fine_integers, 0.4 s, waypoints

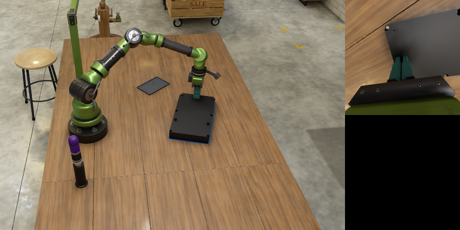R 514 151 814, 0 0 -100, -31 -95 0, 7. Camera 143 -1389 1902, 13 78 -61, 99 -14 3
51409,15052,81361,-31001,4925,66,685

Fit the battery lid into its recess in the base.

51534,14894,81265,-31002,4918,49,434
